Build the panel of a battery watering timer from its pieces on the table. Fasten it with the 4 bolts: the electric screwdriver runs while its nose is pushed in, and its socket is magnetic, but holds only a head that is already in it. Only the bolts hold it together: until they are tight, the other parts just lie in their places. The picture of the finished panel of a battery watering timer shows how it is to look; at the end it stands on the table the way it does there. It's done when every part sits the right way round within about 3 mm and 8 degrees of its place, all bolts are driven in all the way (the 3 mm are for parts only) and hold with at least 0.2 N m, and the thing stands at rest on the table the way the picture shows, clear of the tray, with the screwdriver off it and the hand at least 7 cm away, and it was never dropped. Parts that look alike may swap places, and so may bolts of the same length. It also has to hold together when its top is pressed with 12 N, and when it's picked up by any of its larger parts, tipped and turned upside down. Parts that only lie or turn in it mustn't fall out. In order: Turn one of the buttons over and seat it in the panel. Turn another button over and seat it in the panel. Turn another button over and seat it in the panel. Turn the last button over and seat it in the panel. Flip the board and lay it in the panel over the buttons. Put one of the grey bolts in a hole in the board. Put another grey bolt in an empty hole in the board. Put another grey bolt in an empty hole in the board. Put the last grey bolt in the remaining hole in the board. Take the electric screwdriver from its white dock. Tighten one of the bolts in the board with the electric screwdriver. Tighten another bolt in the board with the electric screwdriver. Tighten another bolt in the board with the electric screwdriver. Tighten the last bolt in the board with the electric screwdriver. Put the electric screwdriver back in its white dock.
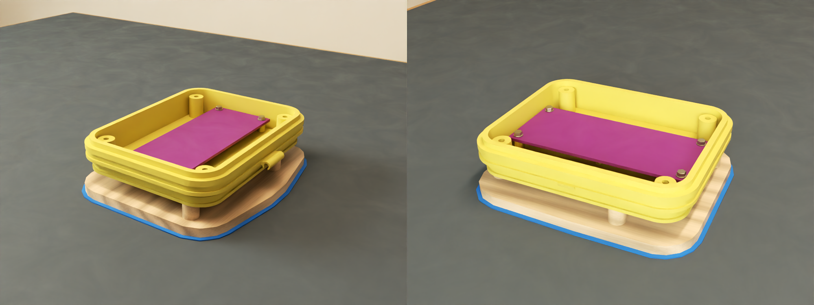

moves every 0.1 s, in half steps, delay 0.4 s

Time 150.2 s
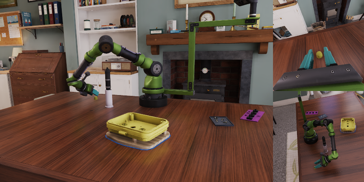C512 R428578606539550577589500455037e460498539

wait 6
R500504502
R499510504
R501516506
R502518509
R504518509
R503514507
R504510503
R502506500
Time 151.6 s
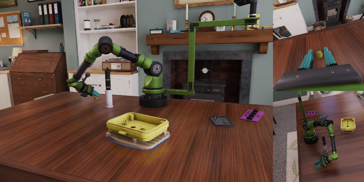C512 R428580607539550577589500455037e459500539

R500504502
hold
R500500500
R500500498500500500495
hold
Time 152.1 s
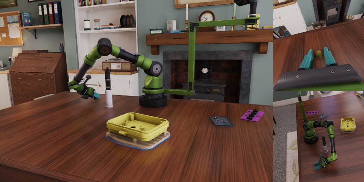C512 R429583608539550577589500455037e458501540

R500500500
hold
R500500500500500500495
R500500500500500500495
R500500500500500500495
R500500500500500500495
R500500500500500500495
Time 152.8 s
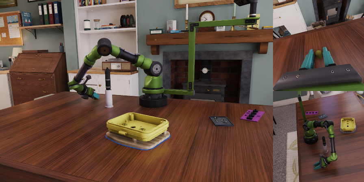C512 R429584608539550577589500455029e458501540

R500500500500500500495
hold
hold
hold
hold
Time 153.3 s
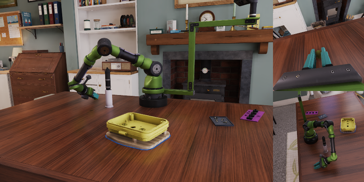C512 R429584608539550577589500455021e458501540

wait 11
R500498500
R500490500
R501480496498500500500
R502476480490498500500
R502476460480498498500
R500480439472496498500
R501484427467496500500
R503488423465496499500
R505490424464494499500
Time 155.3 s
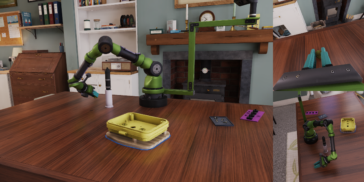C512 R429579605538554575590498456021e461495540

R503490423464494499500
R499492422465494501500
R501496425465492501500
R505498425465492501500
R503498425465492503500
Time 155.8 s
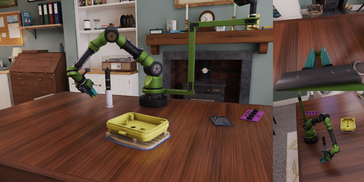C512 R430575585535575556592484464021e470482544

R503500425465492503500
R503500425464492505500
R501498425464490505500
R501500423466490505500
R501504423466490507500
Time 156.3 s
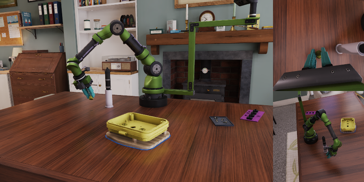C512 R430574564530590530594475478021e476475549

R503506423466490507500
R505506424466490507500
R505508425465492509500
R503510425465492509500
R503512423467490510500
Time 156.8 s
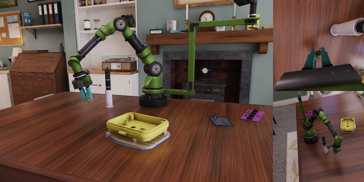C512 R431575542524597501597476496021e479472552

R504514421467490512500
R505518424467490512500
R505520427467492512500e484512501
R502522439471494510500
R501522455480494508500e480516498
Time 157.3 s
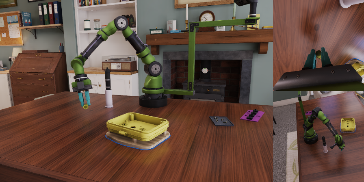C512 R432577520517595472598486511021e478472555

R501520476489496506500
R502518492
R500512500
R500506498500500500517
hold
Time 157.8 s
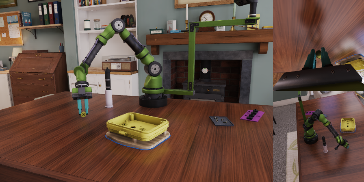C512 R433583504511586450598499520021e473475555

R500500500
hold
hold
hold
hold
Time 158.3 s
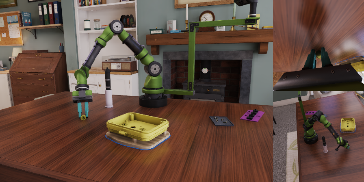C512 R433585503510586450598500520031e472476555

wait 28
R500500500502500500500
R500500500510500502500
R500500498518500504500
R500500498525500505500
R500498498531500506500
R498496498535500507500
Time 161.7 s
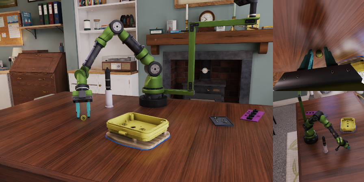C512 R433585504510587451598500520038e473476554

R498498500535500509500
R500500498535500509500
R500500498535500507500
R500498498535500507500
R500498498535500507500
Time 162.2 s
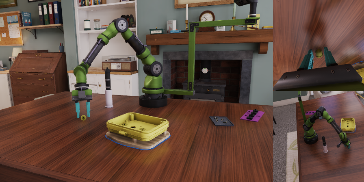C512 R433585503505597477598500521038e481475540

R500498498535498509500
R500498500535498509500
R500500498535500507500
R500500498535500507500
R500498498535500507500
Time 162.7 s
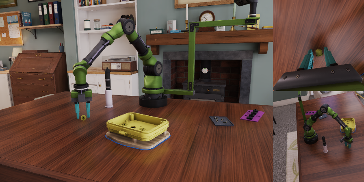C512 R433585503497599510598501521038e489479525

R500498498535500507500
R500500498535500507500
R502500498533500509500
R500500498533500509500
R500502498535500507500
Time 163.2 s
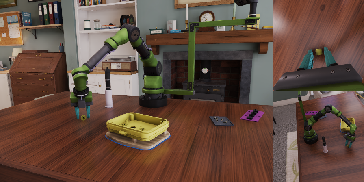C512 R433584502490590543598501522038e493490511

R500502498535498507500
R500500500533498507500
R502500498531500506500
R502500500529500506500
R500500500522500504500
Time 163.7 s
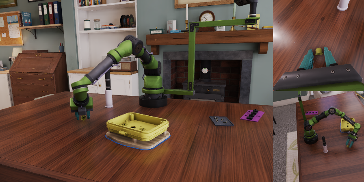C512 R433584502484570570598501522038e496505501

R500500500512500502500
R500502500506500501500
R500500500504500501500
hold
hold
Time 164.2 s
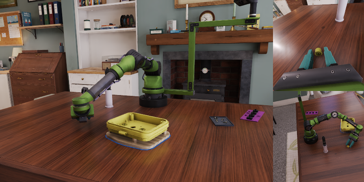C512 R434584501480549585597500522038e497518497

R498500500500500500495
hold
R500500500
R500500500500500500495
R500500500500500500495
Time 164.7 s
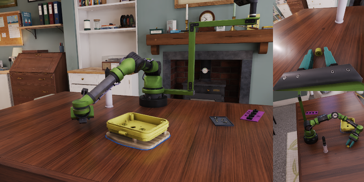C512 R434584501480547586597500523038e497519496

R500500500500500500495
R500500500500500500495
R500500500500500500495
hold
R500500500500500500495
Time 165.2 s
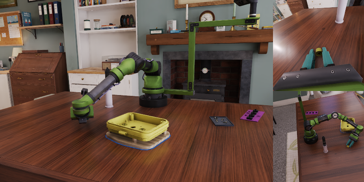C512 R434584501480547586597500522026e497519496

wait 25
R500492500
R502480498
R507460493497498495500
R517440485492498488500
R527436477485496483500
R536446473482494478500
R541460470480492476500
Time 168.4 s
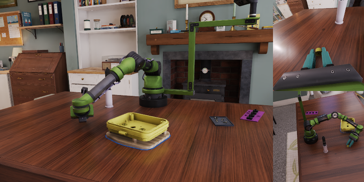C512 R434581501480547586597500523025e498516497

R545474468479490475500
R546484466477490475500
R546490464477490475500e513464517
R544494466477488475500
R544494466476488477500
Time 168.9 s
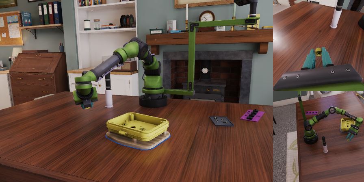C512 R443566494486564576594486530025e502498502

R546494466474486476500
R546496466474486476500
R544498466474486478500
R546500464473486480500
R546500464473484480500
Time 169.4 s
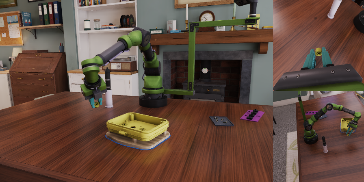C512 R456564484495581558585473545025e505488508

R543500468473484480500
R541500468473484482500
R544502466473484484500
R546504466471484484500
R544504464471484484500
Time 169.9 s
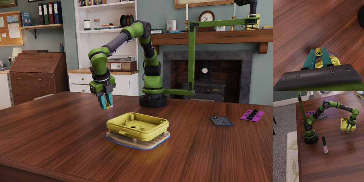C512 R468564475506593536571471565025e506480514

R544504464470484486500
R546506464470482488500
R546512466470482488500
R544518466472484488500e500494508
R537526471473486491500
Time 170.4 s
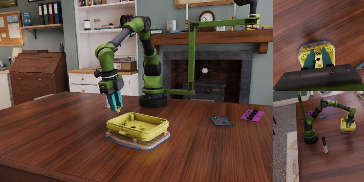C512 R481565465517598511555481581025e506475520

R529536477479490494500
R517534487487494495500
R507526493
R503516496498498500500
R500508498
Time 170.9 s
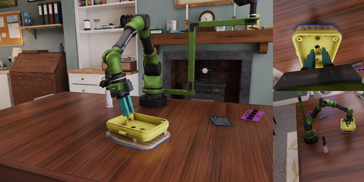C512 R492570456527596488541499591025e505474522

hold
hold
hold
hold
hold
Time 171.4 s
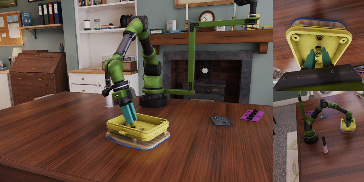C512 R494575455529595485538503592025e504475521

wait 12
R500502500
R500508500
R500512498500502500500
R500514498
R500512500
R500508500
R500506500500500500514
R500504500500500500507
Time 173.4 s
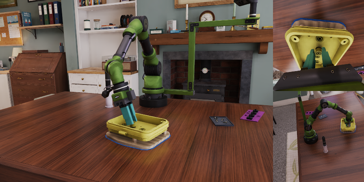C512 R494577455529595485539503592025e503476520

hold
hold
hold
hold
hold
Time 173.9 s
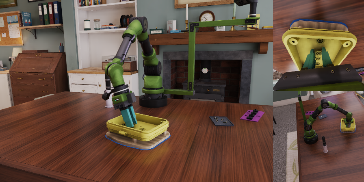C512 R494579455529595485539503592025e503477519

hold
hold
hold
hold
hold
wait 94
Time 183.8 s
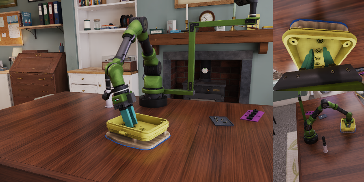C512 R494579455529595485539503592032e503477519

hold
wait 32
R500494500
R500484502
R507472504
R527460508502502502500
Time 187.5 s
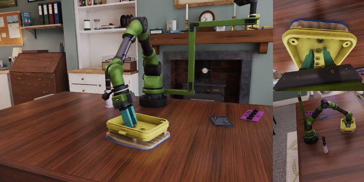C512 R494579455529595485539503592032e503477519

R548454514502502502540
R567460524504502503540
R580472529505504505540
R590484529505506505540
R596490530504504503529
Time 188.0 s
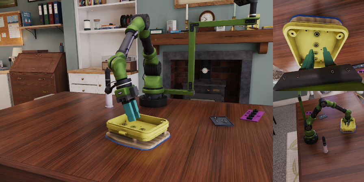C512 R500570456528595485540503591032e508471524

R598494532503504505500
R598494532505504505500
R594492531505504505500
R591494533505506505500
R595498536505506503500
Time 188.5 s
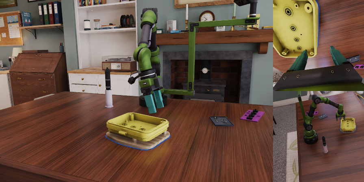C512 R525565465522597487544502590079e520464534

R597500536505506503500
R597500534505504505500
R600500532503504505500
R598502530503506505500e542504506
R596502530505506505500
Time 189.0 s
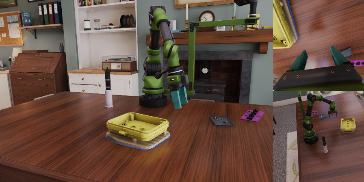C512 R551564474517598491549500587079e529461540

R598502530505506505500e534510493
R596502530503504505500e526512485
R596502532503504505500e523514478
R597502534503506505500e526518473
R597504534503506505500e531524470
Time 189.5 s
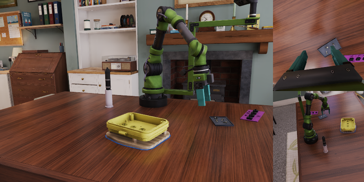C512 R579565483511599494553499585079e539463541

R597506534503506505500e536530464
R598510532503506505500e541538461
R598514532504504503500e547544461
R595518534504504503500e551552461
R587528532503506505500e551560461
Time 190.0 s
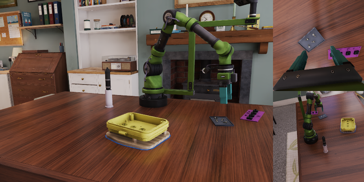C512 R606566492505600496557500582079e548469533

R576540526503504505500e550566463
R563546519502502502500e543566468
R548544516500502500500e535556477
R534536511500502500500
R519524506e515528489
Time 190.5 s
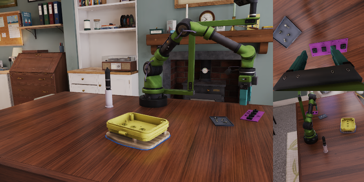C512 R630573501500600500561500579079e562485522

R509516504500500500500
R504510501
R502504502e498508491
hold
hold
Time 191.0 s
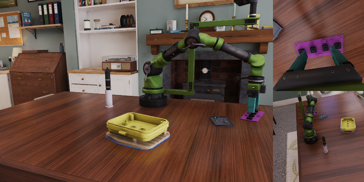C512 R639581504499600500562500578079e568495518

hold
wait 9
R500506500
R500514502
R500518502e498514489
R500518502
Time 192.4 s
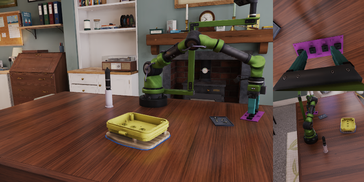C512 R639582504499600500562500578079e568496517

R500516500e498514487
R500510500
hold
hold
R500500500500500500460
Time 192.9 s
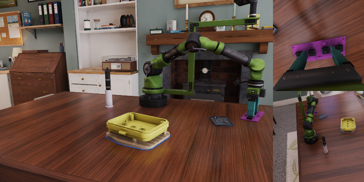C512 R639586504499600500562500578079e568499515

R502500500500500500460e496508491
R502500500500500500460
hold
hold
R500500500500500500460
R500500500500500500490
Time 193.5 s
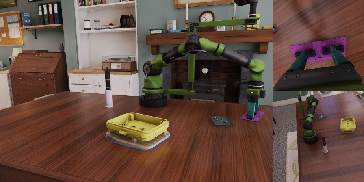C512 R639587504499600500562500578079e567501514

R500500500500500500490
R500500500500500500490
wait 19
R500496500
R500484500
R495466497500500502500
R480448490497502505500
R462438484492502511500
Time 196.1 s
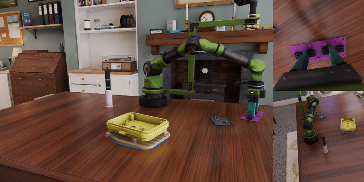C512 R639587504499600500562500578066e567501514

R449440479489504516500
R437450471485506522500
R420464463481506525500
R410474461478506526500e474464515
R408480461476506528500
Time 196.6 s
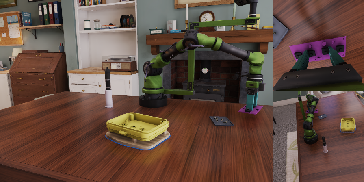C512 R633574502494600496563507577066e563491517

R408484463476506530500
R406486462476506528500
R404488460476506528500
R406494459476506528500
R408498459476506528500
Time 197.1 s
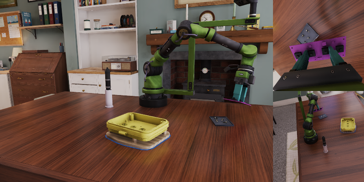C512 R610566492470593478562537569066e557481522

R408496459474504527500e488496498
R408492459474504525500e482500488
R408494459474504525500
R409494457474504527500
R410496459474504525500
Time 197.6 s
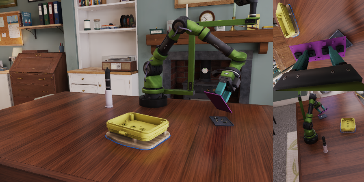C512 R584564481446574460552566554066e554477525

R408498461474504525500
R406496462474502525500
R408492463474502525500e496514481
R412490462475502523500
R422494464478502520500
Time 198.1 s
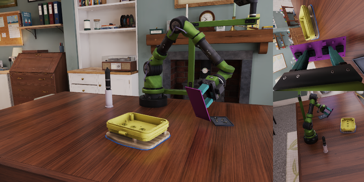C512 R558562469429547447534588533066e552478523

R441504470485500515500
R458514477490500510500
R476514487
R489510492
R495508495
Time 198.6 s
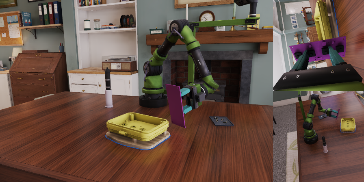C512 R534561458421518441514598511066e552483517

hold
R500502498
hold
hold
hold
